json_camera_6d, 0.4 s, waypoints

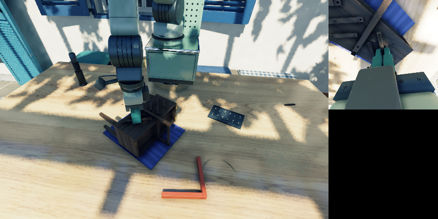R -93 28 519, -2 75 66, 20 65 -73, 7. Camera 502, 1 -75 -66
{"arm": {"position": [-0.093, 0.028, 0.519], "rotation": [0.979, -0.121, 0.161, 0.201, 0.648, -0.735], "gripper": 0.007}}

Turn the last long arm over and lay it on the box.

{"arm": {"position": [-0.093, 0.032, 0.522], "rotation": [0.979, -0.121, 0.162, 0.201, 0.648, -0.735], "gripper": 0.006}}
